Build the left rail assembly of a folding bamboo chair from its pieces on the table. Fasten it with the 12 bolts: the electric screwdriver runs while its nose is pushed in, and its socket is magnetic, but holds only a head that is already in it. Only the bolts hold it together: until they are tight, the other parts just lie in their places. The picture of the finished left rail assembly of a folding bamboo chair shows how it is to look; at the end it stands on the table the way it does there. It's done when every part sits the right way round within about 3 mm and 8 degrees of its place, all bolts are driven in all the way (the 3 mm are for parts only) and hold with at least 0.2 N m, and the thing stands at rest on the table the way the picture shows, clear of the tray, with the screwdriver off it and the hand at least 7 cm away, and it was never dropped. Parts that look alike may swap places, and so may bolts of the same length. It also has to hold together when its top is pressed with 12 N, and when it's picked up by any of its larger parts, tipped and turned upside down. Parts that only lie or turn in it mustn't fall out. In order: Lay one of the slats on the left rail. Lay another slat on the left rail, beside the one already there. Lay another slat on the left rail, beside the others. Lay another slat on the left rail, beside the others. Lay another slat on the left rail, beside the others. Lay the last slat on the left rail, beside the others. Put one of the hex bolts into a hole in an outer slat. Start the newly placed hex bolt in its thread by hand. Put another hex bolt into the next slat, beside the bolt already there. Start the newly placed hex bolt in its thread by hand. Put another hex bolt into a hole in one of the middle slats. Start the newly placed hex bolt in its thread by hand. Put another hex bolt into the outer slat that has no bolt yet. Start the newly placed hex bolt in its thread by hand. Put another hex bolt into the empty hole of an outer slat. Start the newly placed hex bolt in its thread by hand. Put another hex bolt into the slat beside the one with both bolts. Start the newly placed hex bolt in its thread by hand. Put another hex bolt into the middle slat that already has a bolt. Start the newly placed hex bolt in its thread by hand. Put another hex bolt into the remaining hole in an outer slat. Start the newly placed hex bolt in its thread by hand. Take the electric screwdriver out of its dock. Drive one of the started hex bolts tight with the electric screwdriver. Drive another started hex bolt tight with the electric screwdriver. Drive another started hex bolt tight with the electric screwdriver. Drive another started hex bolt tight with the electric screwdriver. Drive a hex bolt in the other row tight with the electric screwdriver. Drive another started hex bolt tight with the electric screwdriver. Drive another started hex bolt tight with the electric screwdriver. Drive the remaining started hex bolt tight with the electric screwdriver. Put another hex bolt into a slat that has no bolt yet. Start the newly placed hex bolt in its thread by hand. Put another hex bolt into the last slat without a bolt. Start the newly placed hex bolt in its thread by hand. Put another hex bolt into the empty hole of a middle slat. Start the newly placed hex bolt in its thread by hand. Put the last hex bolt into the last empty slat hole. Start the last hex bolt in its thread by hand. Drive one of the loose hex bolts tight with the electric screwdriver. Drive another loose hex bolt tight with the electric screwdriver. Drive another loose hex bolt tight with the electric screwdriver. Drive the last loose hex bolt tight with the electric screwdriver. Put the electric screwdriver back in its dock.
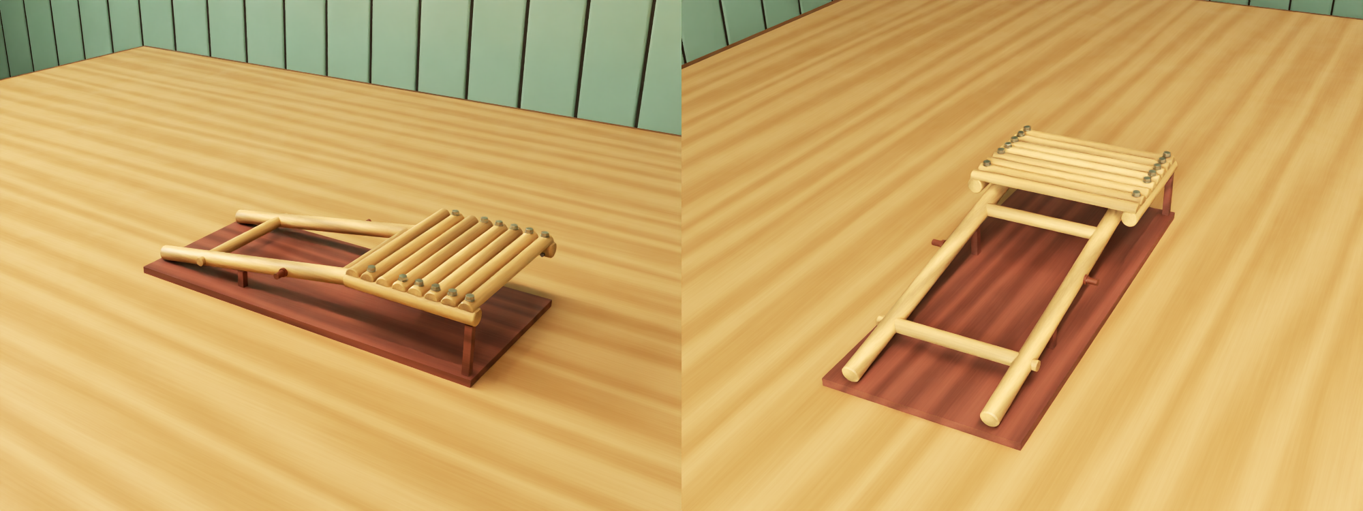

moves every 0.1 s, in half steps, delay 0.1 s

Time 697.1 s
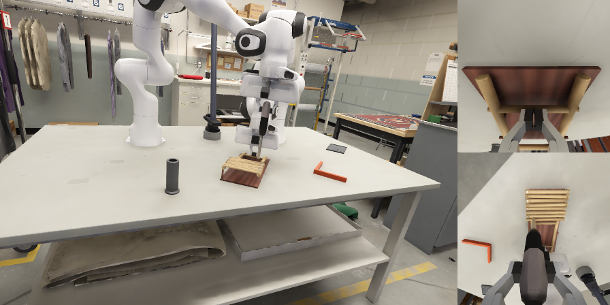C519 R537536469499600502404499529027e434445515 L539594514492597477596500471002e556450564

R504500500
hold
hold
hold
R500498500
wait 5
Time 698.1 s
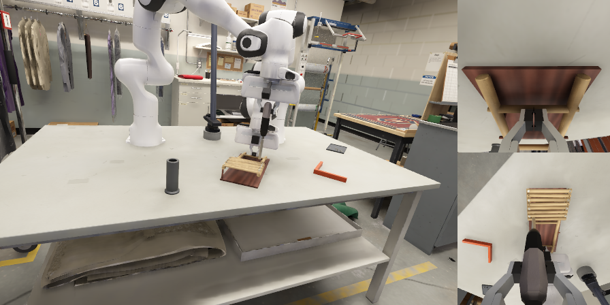C519 R538536469499600502404499529027e435446515 L539594514492597477596500471002e556450564

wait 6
R506500497
R513504493
R515506494
R513506493
R509502495
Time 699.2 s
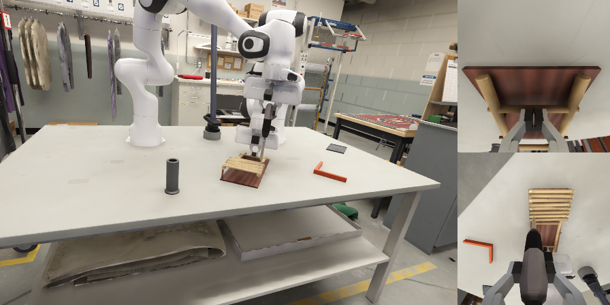C519 R540537468499600502404499529027e436447513 L539594514492597477596500471002e556450564

hold
hold
hold
hold
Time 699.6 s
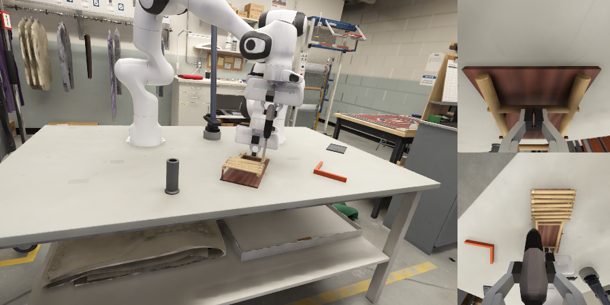C519 R541538468499600502404499529027e437448512 L539594514492597477596500471002e556450564

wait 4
R500502500
R502506500
R502512500
R502514500
R500516500
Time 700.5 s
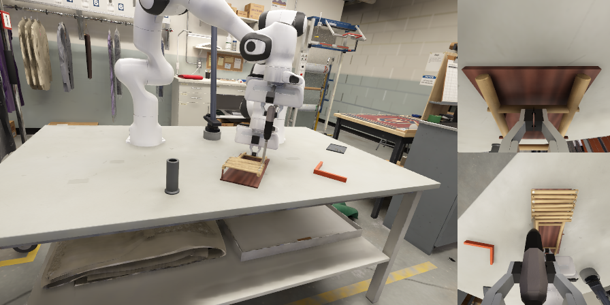C519 R541539468499600502404499529027e438448511 L539594514492597477596500471002e556450564

R498516500
hold
hold
R500510500
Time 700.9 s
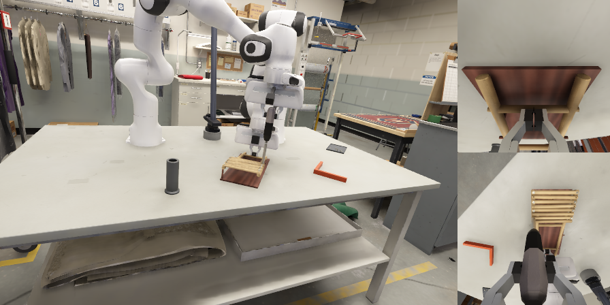C519 R541540467499600502404499529027e438449511 L539594514492597477596500471002e556450564

R500512500
R498514500
hold
R498512502
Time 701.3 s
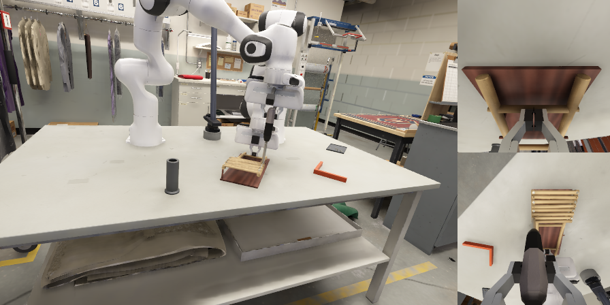C519 R542541467499600502404499529027e438449511 L539594514492597477596500471002e556450564

hold
R500512502
R498512500
hold
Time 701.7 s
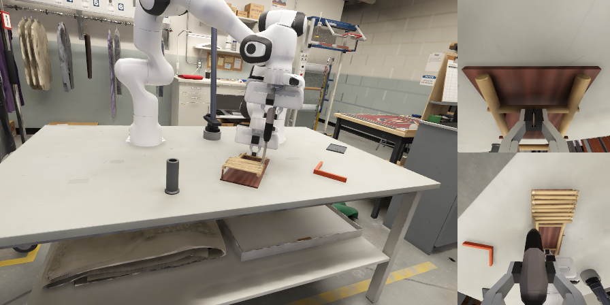C519 R542541468499600501404499529027e438449511 L539594514492597477596500471002e556450564

R498512500
hold
hold
hold
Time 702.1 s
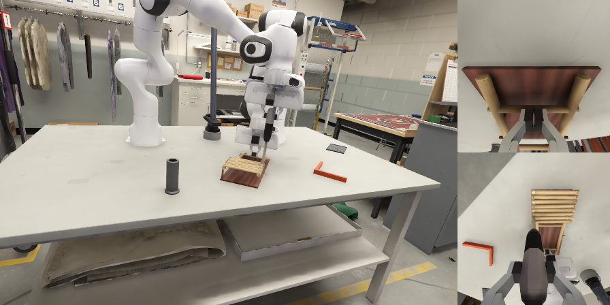C519 R542541467499600502404499529027e438449511 L539594514492597477596500471002e556450564

hold
hold
hold
hold
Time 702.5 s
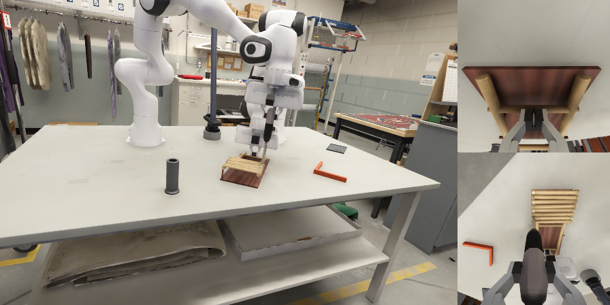C519 R542541467499600502404499529027e438449511 L539594514492597477596500471002e556450564

R498514500
hold
hold
hold
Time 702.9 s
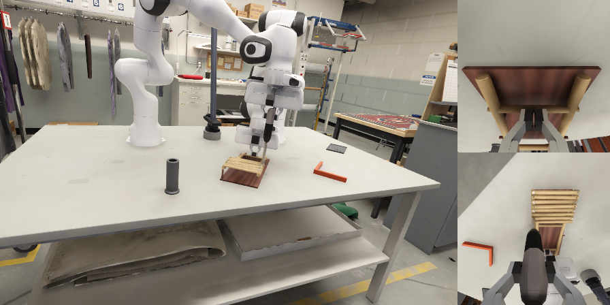C519 R542541467499600502404499529027e438449511 L539594514492597477596500471002e556450564

hold
hold
hold
hold
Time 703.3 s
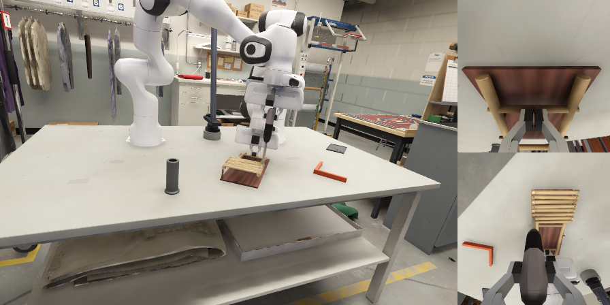C519 R542541467499600502404499529027e438449511 L539594514492597477596500471002e556450564

R498512502
hold
hold
hold
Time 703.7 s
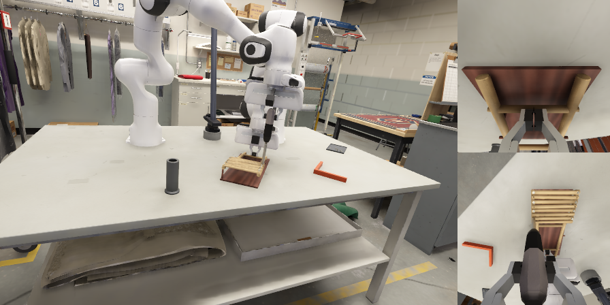C519 R541541467499600501404499529027e438449511 L539594514492597477596500471002e556450564

R498512500
R498514500
hold
hold
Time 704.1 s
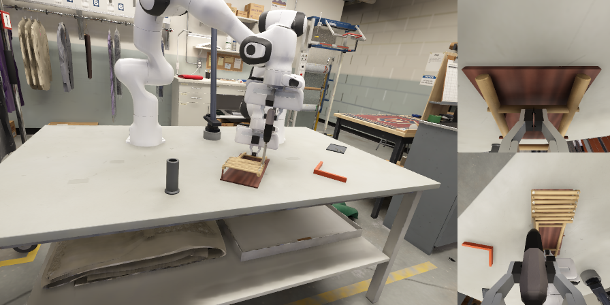C519 R541541467499600502404499529027e438449511 L539594514492597477596500471002e556450564

R498514502
hold
hold
R498514500
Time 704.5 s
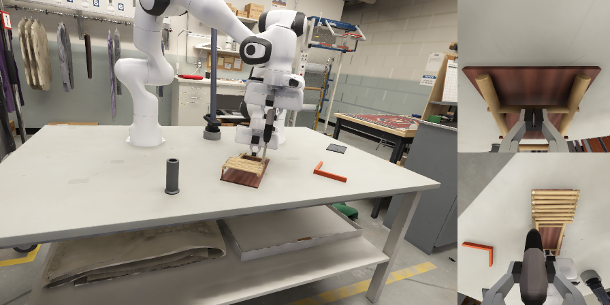C519 R541542467499600501404499529027e438449511 L539594514492597477596500471002e556450564

hold
R498516500
hold
R498514500
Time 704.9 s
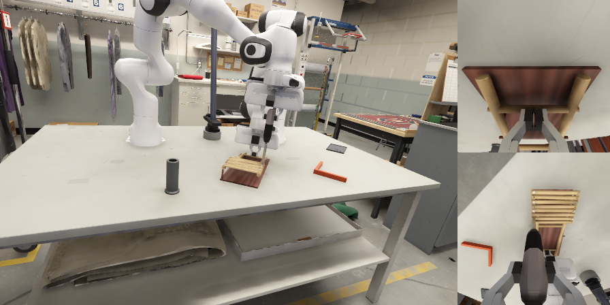C519 R542542467499600502404499528027e438449511 L539594514492597477596500471002e556450564

hold
hold
hold
hold
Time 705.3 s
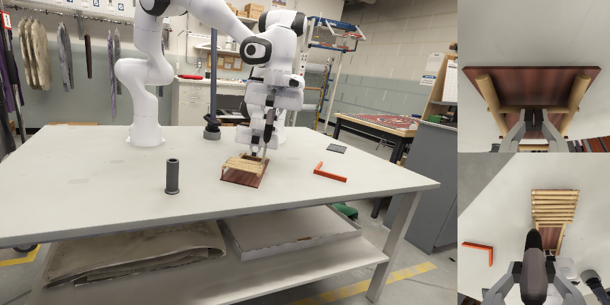C519 R542542467499600502404499529027e438449510 L539594514492597477596500471002e556450564

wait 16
R498512500
R498510500
R500506500
R500500502
R498496502
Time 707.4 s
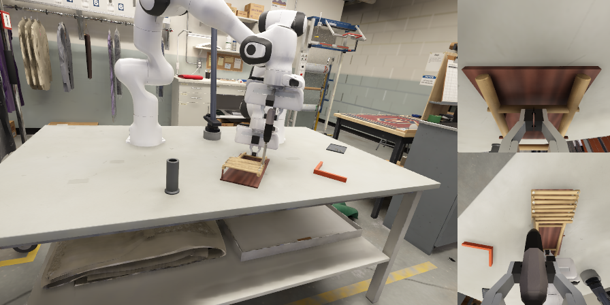C519 R542541467499600502404498529027e438449511 L539594514492597477596500471002e556450564

R498492502
R498488500
R500482498
R499482494
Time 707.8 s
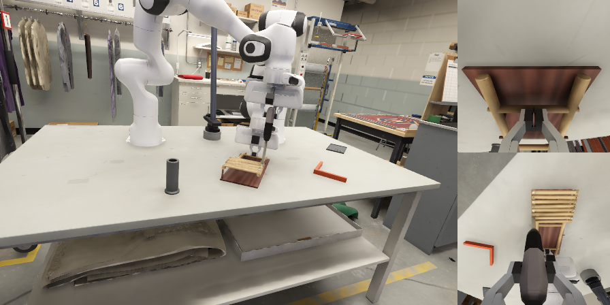C519 R541540468500600502404499529027e438448511 L539594514492597477596500471002e556450564

R495488487
R494494485
R492498481
R492500481
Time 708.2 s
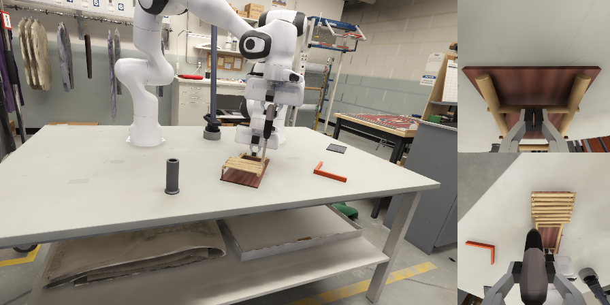C519 R541538466499600502404499529027e437448511 L539594514492597477596500471002e556450564

R492502481
R495502487
R497502492
R500498496
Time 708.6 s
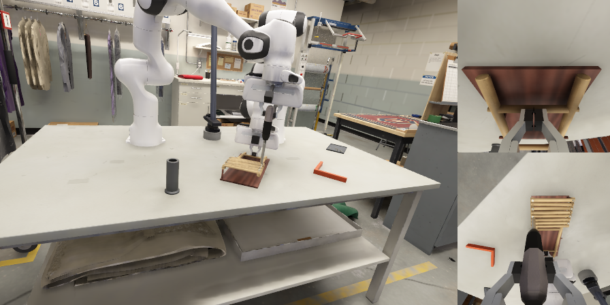C519 R539538462499600502404499529027e437449510 L539594514492597477596500471002e556450564

R500498498
hold
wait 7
R500502498
R500506498
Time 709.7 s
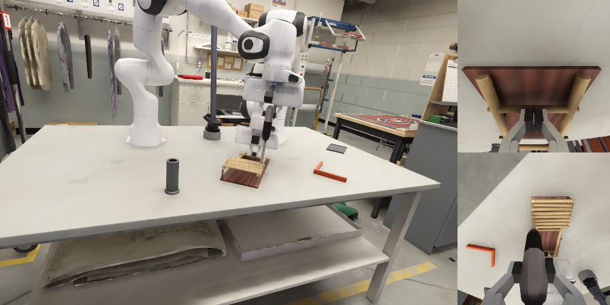C519 R539538461499600502404499529027e437449510 L539594514492597477596500471002e556450564

R500512498
R502512500
R500516500
R500516500
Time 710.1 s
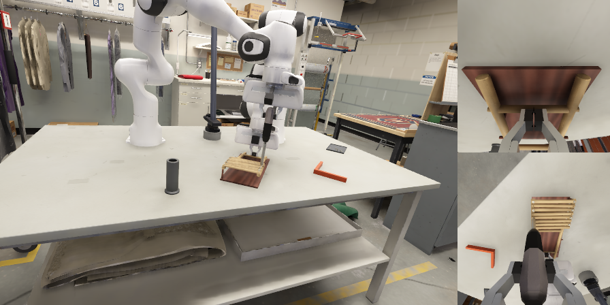C519 R539540461499600502404499529027e437449509 L539594514492597477596500471002e556450564

hold
hold
R498510502
R498512502
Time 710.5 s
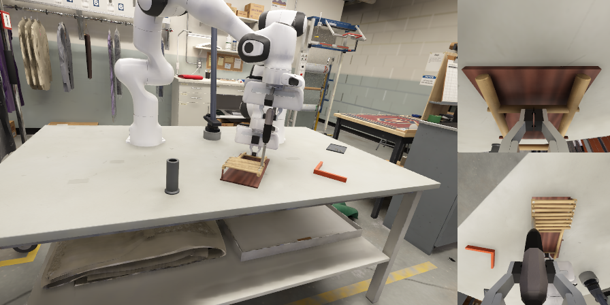C519 R540540461499600502404499529027e438450509 L539594514492597477596500471002e556450564

R498512500
R498512500
R498514500
hold
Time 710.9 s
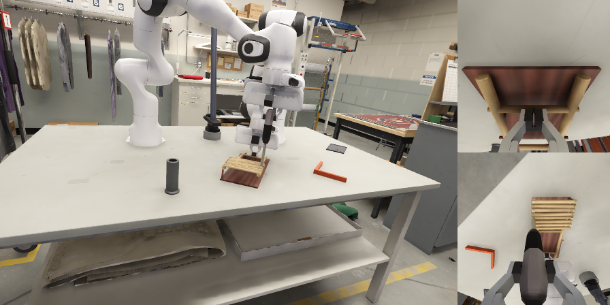C519 R540541461499600502404499529027e438450509 L539594514492597477596500471002e556450564

hold
hold
hold
hold
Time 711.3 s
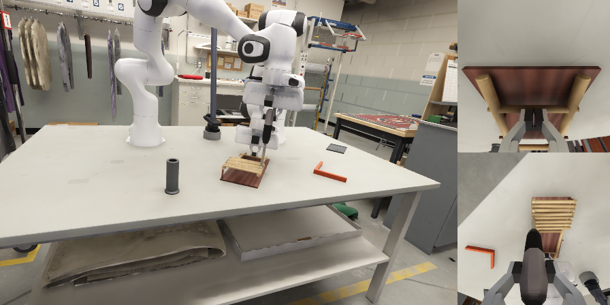C519 R540541461499600502404499529027e438450509 L539594514492597477596500471002e556450564

hold
hold
hold
hold
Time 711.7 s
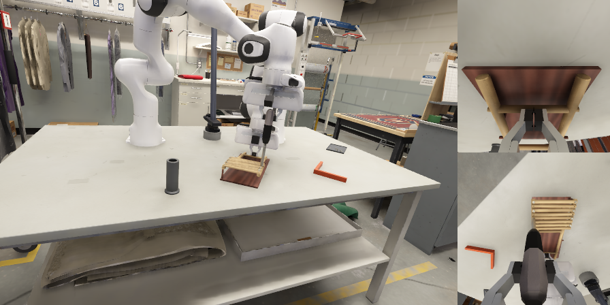C519 R540541461499600502404499529027e438450509 L539594514492597477596500471002e556450564

hold
hold
hold
R498512502
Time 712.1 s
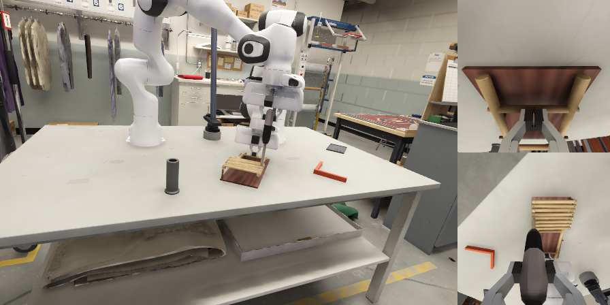C519 R540541461499600502404499529027e438450509 L539594514492597477596500471002e556450564

R498514502
hold
R498514500
hold
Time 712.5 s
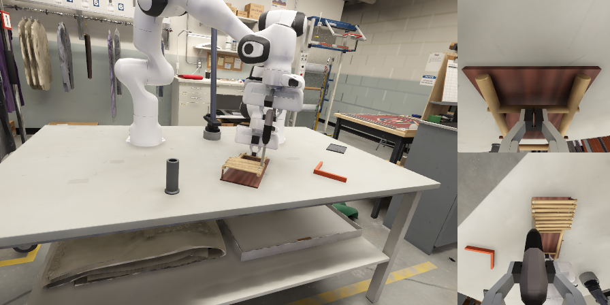C519 R540541461499600502404499529027e438450509 L539594514492597477596500471002e556450564

hold
hold
R498514502
hold
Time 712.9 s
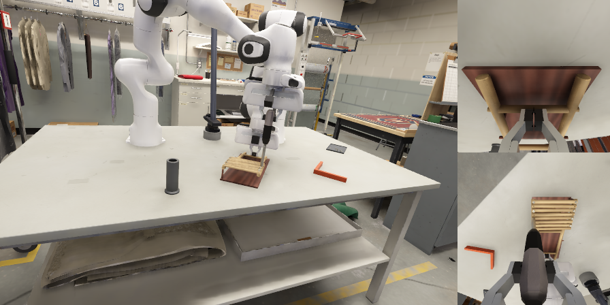C519 R540541461499600502404499529027e438450509 L539594514492597477596500471002e556450564

R498514500
R498514500
hold
hold
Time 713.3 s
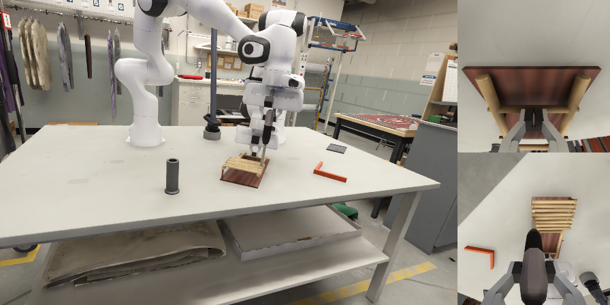C519 R540541461499600502404499529027e438450508 L539594514492597477596500471002e556450564

R498516502
hold
R498514500
hold
